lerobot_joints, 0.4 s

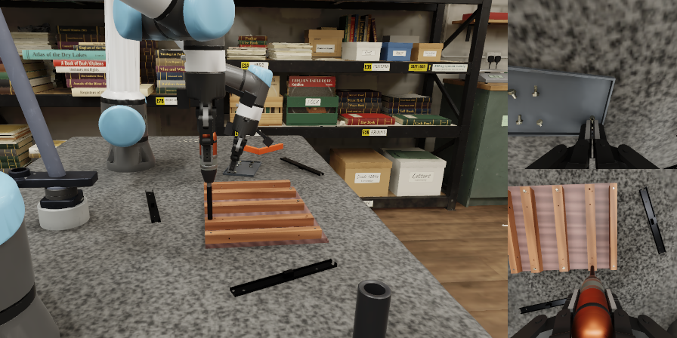R joints 35 -7 122 116 90 35, 318 -75 181, 1 0 -100, 0 -100 0, 34. L joints -7 4 135 122 89 164, 385 321 31, -29 -6 -96, -13 -99 10, 2. Camera 337 -841 379, 9 95 -30, 100 -9 1
{"right_j1.pos": 35.1, "right_j2.pos": -6.5, "right_j3.pos": 121.5, "right_j4.pos": 115.5, "right_j5.pos": 90.0, "right_j6.pos": 35.0, "right_grip.pos": 40, "left_j1.pos": -7.2, "left_j2.pos": 3.9, "left_j3.pos": 135.4, "left_j4.pos": 122.3, "left_j5.pos": 88.9, "left_j6.pos": 164.4, "left_grip.pos": 2}

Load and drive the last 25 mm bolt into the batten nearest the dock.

{"right_j1.pos": 35.2, "right_j2.pos": -6.1, "right_j3.pos": 121.8, "right_j4.pos": 115.9, "right_j5.pos": 89.9, "right_j6.pos": 35.1, "right_grip.pos": 29, "left_j1.pos": -7.2, "left_j2.pos": 4.0, "left_j3.pos": 135.5, "left_j4.pos": 122.4, "left_j5.pos": 88.9, "left_j6.pos": 164.4, "left_grip.pos": 0}
